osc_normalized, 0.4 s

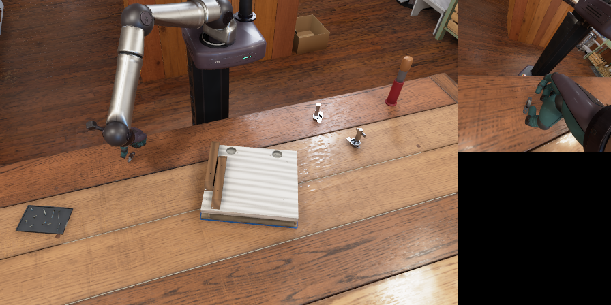R 337 -413 42, -10 -15 -98, -83 56 0, 18, tips 17 24 106, 17 70 107, 6 44 74, -10 40 66, -21 39 60. Base. Camera 1364 -379 1087, -64 21 -74, 30 95 1

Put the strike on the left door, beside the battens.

[-0.005, -0.008, -0.094, -0.147, 0.101, -0.009, 0.61, 0.000, 0.000, 0.000, 0.000, 0.000, 0.000, 0.000, 0.000, 0.000, 0.000, 0.000, 0.000, 0.000, 0.000, 0.000, 0.000, 0.000, 0.000]
